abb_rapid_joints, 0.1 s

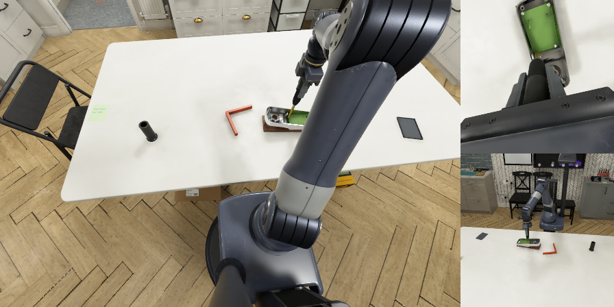R joints 21 35 76 0 70 75, 512 -172 172, 0 1 -100, -99 10 0, 30. Torso joints 430. Base. Camera 5 147 676, 46 -4 -88, -10 -100 0
MoveAbsJ [20.9,34.7,75.9,0.3,70.4,74.9], vmax, fine, tool0;
g_MoveTo 30.5;
Set_torso [430.0];
Set_base [0.0,0.0,0.0];

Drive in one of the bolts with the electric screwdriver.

MoveAbsJ [20.9,34.6,75.9,0.3,70.5,74.9], vmax, fine, tool0;
g_MoveTo 0.0;
